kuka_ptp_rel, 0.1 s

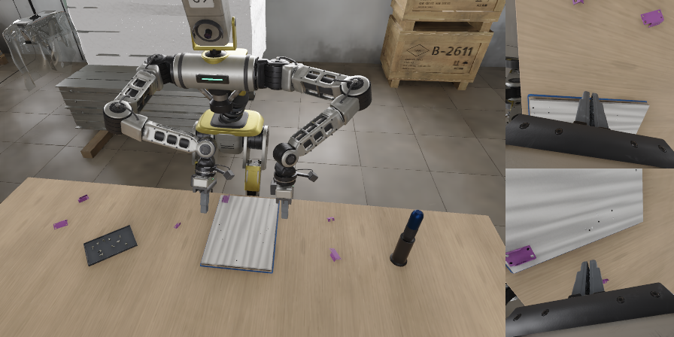R joints 84 8 -107 99 -123 78 9, 437 26 811, 41 -3 -91, 91 0 41, 3. L joints 100 62 -123 114 -109 61 147, 423 292 812, 21 4 -98, 98 -1 21, 4. Torso joints 367. Base. Camera 1143 332 1590, -76 -15 -63, -17 99 -3

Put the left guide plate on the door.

R: PTP_REL {A1 0.99, A2 4.36, A3 1.04, A4 2.20, A5 1.77, A6 -0.46, A7 -0.32}
R: GRIP(13.1)
L: PTP_REL {A1 -0.20, A2 0.57, A3 2.76, A4 0.18, A5 2.23, A6 2.22, A7 -10.40}
L: GRIP(7.0)
SET_torso({t1 -5.8})
